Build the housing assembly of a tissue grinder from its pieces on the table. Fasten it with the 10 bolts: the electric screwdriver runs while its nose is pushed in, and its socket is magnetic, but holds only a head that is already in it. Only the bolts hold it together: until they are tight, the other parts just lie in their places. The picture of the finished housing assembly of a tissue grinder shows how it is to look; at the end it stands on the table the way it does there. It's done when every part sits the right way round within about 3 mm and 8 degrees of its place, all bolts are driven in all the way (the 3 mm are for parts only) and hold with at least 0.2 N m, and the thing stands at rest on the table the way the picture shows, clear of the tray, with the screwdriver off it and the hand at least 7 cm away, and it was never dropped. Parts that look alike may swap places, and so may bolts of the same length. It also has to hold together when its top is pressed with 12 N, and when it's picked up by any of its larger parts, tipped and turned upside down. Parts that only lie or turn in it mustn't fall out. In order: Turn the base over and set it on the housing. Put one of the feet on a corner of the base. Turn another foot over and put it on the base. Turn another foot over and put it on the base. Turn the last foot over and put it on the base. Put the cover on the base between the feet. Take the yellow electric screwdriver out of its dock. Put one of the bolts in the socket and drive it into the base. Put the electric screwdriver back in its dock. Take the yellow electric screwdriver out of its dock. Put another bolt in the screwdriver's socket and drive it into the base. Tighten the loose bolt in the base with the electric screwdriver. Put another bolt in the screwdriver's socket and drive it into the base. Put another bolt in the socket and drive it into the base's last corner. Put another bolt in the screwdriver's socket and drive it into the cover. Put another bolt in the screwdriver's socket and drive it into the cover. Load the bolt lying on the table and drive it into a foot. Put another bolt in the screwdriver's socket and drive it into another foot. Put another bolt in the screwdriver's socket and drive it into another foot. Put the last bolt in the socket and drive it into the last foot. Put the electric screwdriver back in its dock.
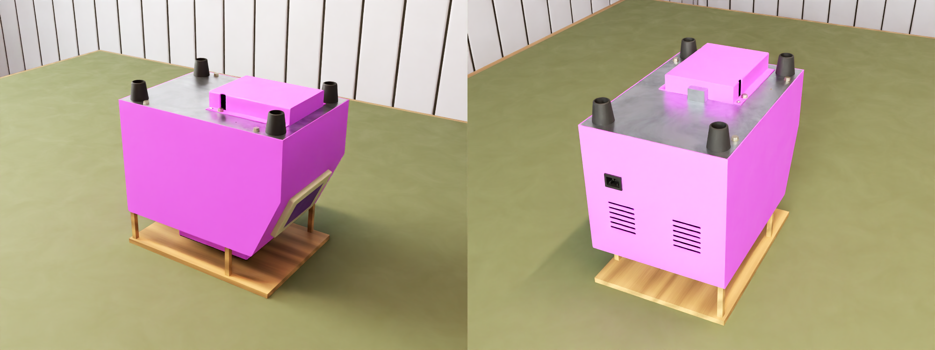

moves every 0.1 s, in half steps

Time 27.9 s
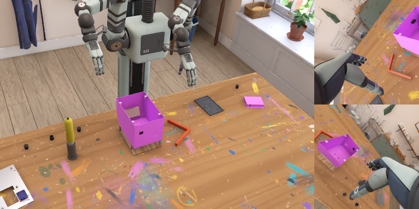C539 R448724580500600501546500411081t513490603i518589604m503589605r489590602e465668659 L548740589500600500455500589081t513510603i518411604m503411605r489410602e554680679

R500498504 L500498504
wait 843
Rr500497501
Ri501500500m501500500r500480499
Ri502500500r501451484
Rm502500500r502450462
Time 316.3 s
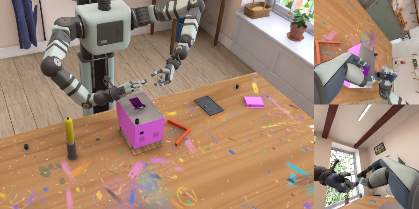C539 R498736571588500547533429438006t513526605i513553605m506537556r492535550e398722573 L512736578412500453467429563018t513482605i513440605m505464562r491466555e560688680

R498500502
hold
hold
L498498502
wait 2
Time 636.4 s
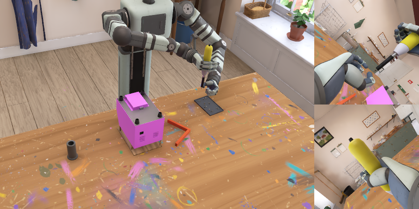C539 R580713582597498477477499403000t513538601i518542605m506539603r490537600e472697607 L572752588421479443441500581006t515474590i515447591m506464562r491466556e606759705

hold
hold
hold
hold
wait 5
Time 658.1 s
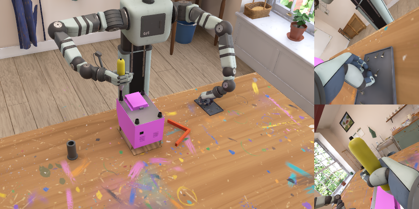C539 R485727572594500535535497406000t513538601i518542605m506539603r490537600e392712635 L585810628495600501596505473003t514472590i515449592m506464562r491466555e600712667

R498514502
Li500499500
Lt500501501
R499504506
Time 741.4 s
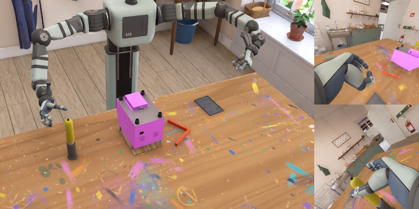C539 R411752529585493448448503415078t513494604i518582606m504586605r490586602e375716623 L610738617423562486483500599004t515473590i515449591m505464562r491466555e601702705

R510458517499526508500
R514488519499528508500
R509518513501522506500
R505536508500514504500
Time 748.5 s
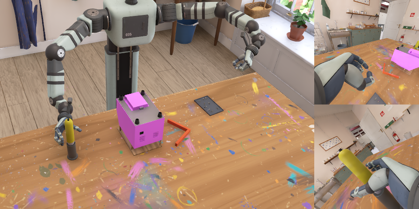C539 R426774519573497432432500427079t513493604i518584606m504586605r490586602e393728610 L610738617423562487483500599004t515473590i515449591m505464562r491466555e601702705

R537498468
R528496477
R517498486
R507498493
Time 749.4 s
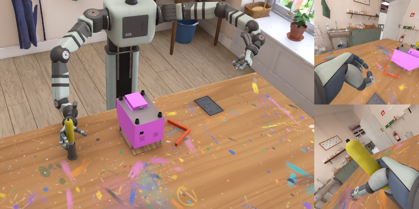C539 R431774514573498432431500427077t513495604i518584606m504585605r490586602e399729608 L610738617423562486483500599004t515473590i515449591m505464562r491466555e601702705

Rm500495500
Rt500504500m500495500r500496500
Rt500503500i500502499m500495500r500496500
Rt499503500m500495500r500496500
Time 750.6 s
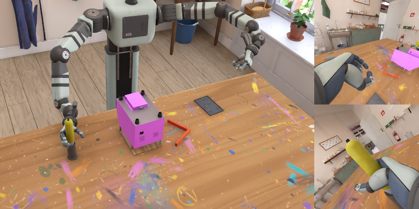C539 R431774514573498432431500427056t512508605i518587605m504567605r490570602e399729608 L610738617423562486483500599004t515473590i515449591m505464562r491466555e601702705

Rt500503500m500495500r500495500
Rt500503500m500495500r500495500
Rt500503500m500495500r500495500
Rt500503500m499495500r500495500
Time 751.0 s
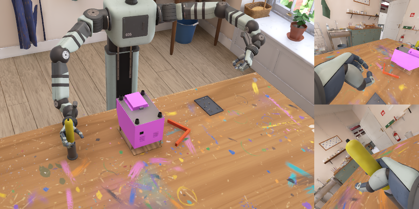C539 R431774514573498432431500427050t512511605i518587605m504560605r490564602e399729608 L610738617423562486483500599004t515473590i515449591m505464562r491466555e601702705

Rt500503500m499495500r500495500
Rt500503500m500495500r500495500
Rt500504500m500494500r500495500
Rt500504500m500494500r500495500
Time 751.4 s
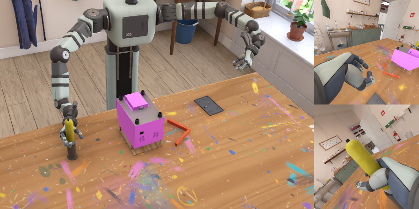C539 R431774514573498432431500427043t512515605i518587605m503554606r490558602e399729608 L610738617423562486483500599004t515473590i515449591m505464562r491466555e601702705

Rt500504500m500494500r500495500
Rt500505500m500494500r500495500
Rt500505500m500494500r500494500
Rt500505500m500494500r500494500
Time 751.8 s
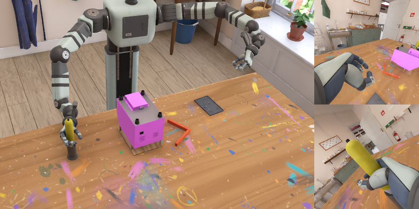C539 R431774514573498432431500427034t512520605i518587605m503546606r490551602e399729608 L610738617423562486483500599004t515473590i515449591m505464562r491466555e601702705

Rt500505500r500494500
Rt500505500r500494500
Rt500505500r500495500
Rt500505500
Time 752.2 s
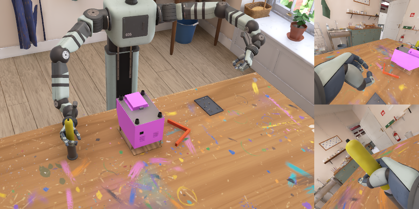C539 R431774514573498432431500427025t513527605i518587605m503542606r490543603e399729608 L610738617423562486483500599004t515473590i515449591m505464562r491466555e601702705

Rt500505500
Rt500506500m500499500
hold
Rt501509496i500495501m500497498r500516500
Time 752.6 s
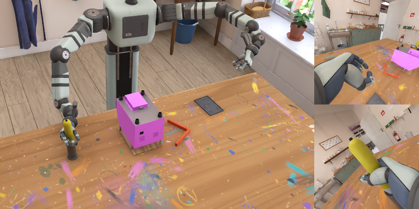C539 R431774514573498431431500427020t513532605i518587605m503542606r490543603e399729608 L610738617423562486483500599004t515473590i515449591m505464562r491466555e601702705

Rt503521489i500486503m501493496
Rt504530481i499478503m501490494
Ri499481502
Rt501512492i500487500m500493496
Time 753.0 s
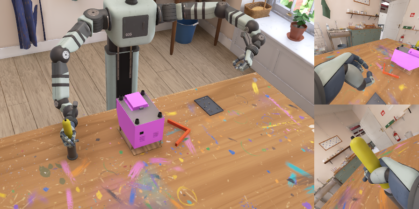C539 R431774514573498431431500427000t516554593i517567608m504534601r490558603e399729608 L611738617423562486483500599004t515473590i515449591m505464562r491466555e601702705

Rt500505498i500494500r500499499
Rt500504499i500497500r500498499
Rt500513496i500490496m501494498r500494498
Rt501518493r500495499
Rt502521491i500494497
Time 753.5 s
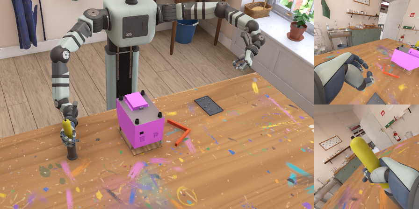C539 R432774514573498431431500427000t515550598i517558606m504534602r490553601e399729608 L611738617423562486483500599004t515473590i515449591m505464562r491466555e601702705

Rt503523487i500500499m501494497r500498500
Rt505528483i500501500r500498500
Rt505530480m502490495r500498500
Rt505529481i500497500m502489494r500498500
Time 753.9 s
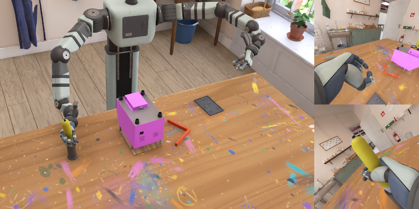C539 R431774514572497431431499428000t514548601i517562605m503538604r490551601e399729608 L611738617423562486483500599004t515473590i515449591m505464562r491466555e601702705

Ri500495500r500498500
Rt504525484r500498500
Rr500498500
Rt504526483
R498496500r500498500
R498492500
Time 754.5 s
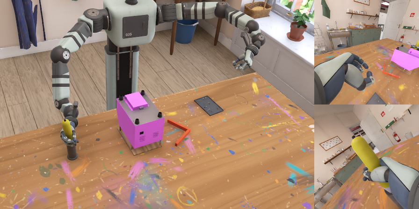C539 R432774514572498431431499428000t514549600i517562605m503538604r490548601e399729608 L610738617423562486483500599004t515473590i515449591m505464562r491466555e601702705

R496486500
R496478502t505527482r500499500
R496474502
R500476504m502488494r500498500
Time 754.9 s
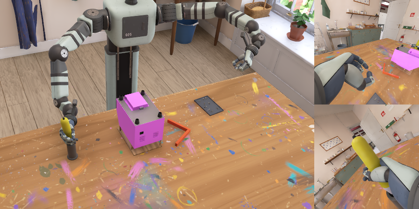C539 R431771514573497431431499427000t514550600i517562605m503538604r490547601e398727608 L610738616423562487483500599004t515473590i515449591m505464562r491466555e601702705

R500480504502498500500
R500486504m502488493
R500490502r500498499
hold
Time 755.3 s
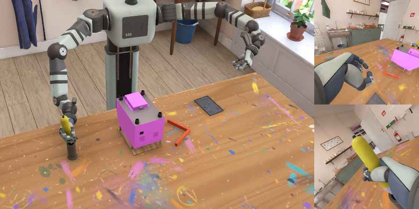C539 R431769514573497432432499427000t514550600i517562605m503537604r490546601e396725608 L610738616423562487483500599004t515473590i515449591m505464562r491466555e601702705

hold
R500496504
hold
hold
hold
hold
hold
hold
hold
Ri501496500
hold
hold
hold
Rm502488493
hold
Rt505527481
hold
hold
Rt504525483i500495500
hold
hold
hold
Ri500494499
hold
hold
Ri500497500
hold
hold
Rt504526482i500496500
hold
Ri500495500
hold
hold
Rm502488493
hold
hold
hold
hold
Rr500498499
hold
Rr500499500
hold
hold
hold
hold
hold
hold
hold
hold
Rr500498499
hold
hold
Rt504527481
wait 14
Rm502487493
Rr501499500
hold
Rm502487492
hold
hold
Rt505527480
hold
hold
Rt504525482
Rr500498499
hold
hold
Rr500499500
hold
hold
Rm502487492
hold
hold
hold
hold
hold
hold
hold
hold
hold
Rr500499499
hold
hold
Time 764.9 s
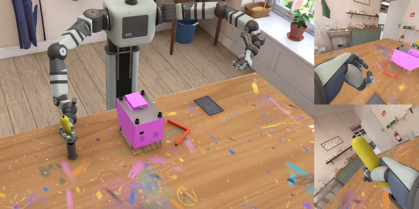C539 R431769514574497432432499426000t515553598i517563605m504536602r490543599e396725608 L610738617423562487483500599004t515473590i515449591m505464562r491466555e601702705

hold
hold
hold
hold
hold
hold
Rt503525482
hold
hold
hold
hold
hold
hold
hold
hold
hold
Rm502487492
hold
Rt504525482
hold
hold
hold
hold
hold
hold
hold
hold
hold
hold
hold
hold
hold
hold
hold
Rr500499499
hold
hold
hold
hold
Rr500500501
hold
hold
Rr500498499
hold
hold
hold
hold
hold
hold
hold
hold
hold
hold
hold
hold
hold
hold
hold
hold
hold
hold
hold
hold
Rm502487491
hold
hold
Rm502488493
Rt505526482
hold
Rt505527481
Rt505528479r501500500
hold
Rt504528479
Rt504526481
hold
hold
hold
hold
hold
hold
hold
hold
hold
hold
hold
hold
hold
hold
hold
hold
Rt504527480
Rm502488493
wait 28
Rt504527479
hold
hold
Rt504526481
hold
hold
Rt505527479
Rt505528479
hold
hold
hold
hold
hold
Rr499500500
hold
hold
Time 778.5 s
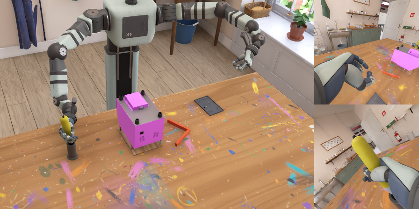C539 R431769514574497432432499426000t515553598i517563605m504535602r490543599e397725608 L610738617423562487483500599004t515473590i515449591m505464562r491466555e601702705

hold
hold
hold
hold
hold
hold
hold
hold
hold
hold
hold
hold
hold
Rr501499500
hold
hold
hold
Rr500498499
hold
hold
Rr500499500
hold
hold
hold
hold
hold
hold
hold
hold
hold
hold
hold
hold
hold
hold
Ri500494500
hold
hold
hold
hold
hold
hold
hold
hold
hold
hold
hold
hold
hold
hold
hold
hold
hold
hold
Rm502488493
hold
hold
hold
hold
hold
hold
hold
hold
Rr500498499
hold
hold
Rr500499500
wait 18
R500496504502502502500
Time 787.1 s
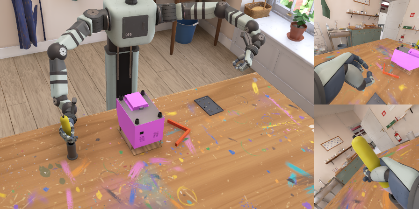C539 R431769514573497432432499427000t515553598i517563606m504535602r490542599e397725608 L610738617423562487483500599004t515473590i515449591m505464562r491466555e601702705

R503498506498502504500
R505498508496500504500
R505498508497500506500
R503496506495500507500
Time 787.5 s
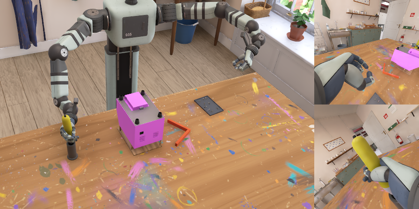C539 R432769515573498432432493427000t515553598i517563606m504535602r490542599e398726608 L610738617423562487483500599004t515473590i515449591m505464562r491466555e601702705

R503498506495500507500
R503502506495500507500r500500499
R503506506
R500510504498500502500
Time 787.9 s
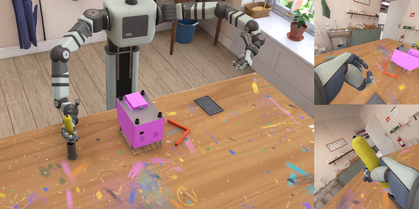C539 R433770515574498432433489427000t515553598i517564606m504535602r490542598e399728607 L610738617423562486483500599004t515473590i515449591m505464562r491466555e601702705

R498508502t504528479
R498506502
R500502502r500501501
Rt504528478
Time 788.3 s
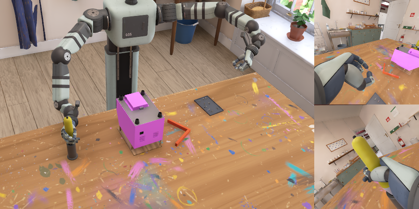C539 R433772515574497432433488427000t515552598i517564606m504535602r490543599e400730607 L610738617423562487483500599004t515473590i515449591m505464562r491466555e601702705

hold
Rr500499500
R500498504500500502500t504526480
hold
Rr500499499
R498496502
Rt503526480
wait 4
Rr500501501
hold
Rt504526481
Rr500499500
hold
